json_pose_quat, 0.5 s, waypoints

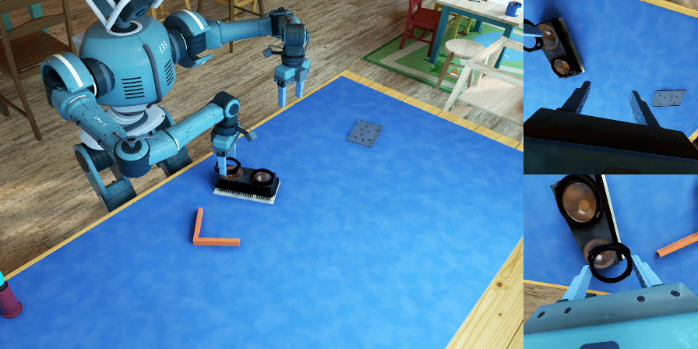R 373 68 111, -1 0 -100, 44 -90 0, 72. L 409 311 249, 0 0 -100, 0 100 0, 70. Base. Camera 1231 -713 1056, -51 56 -65, 73 68 2
{"right": {"position": [0.373, 0.068, 0.111], "rotation": [0.001, 0.974, 0.227, -0.004], "gripper": 0.072}, "left": {"position": [0.409, 0.311, 0.249], "rotation": [0.002, 0.000, 1.000, 0.000], "gripper": 0.070}, "base": [0.000, 0.000, 0.000]}

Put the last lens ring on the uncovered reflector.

{"right": {"position": [0.366, 0.093, 0.083], "rotation": [-0.002, 0.968, 0.253, -0.003], "gripper": 0.062}, "left": {"rotation": [0.002, 0.000, 1.000, -0.002]}}
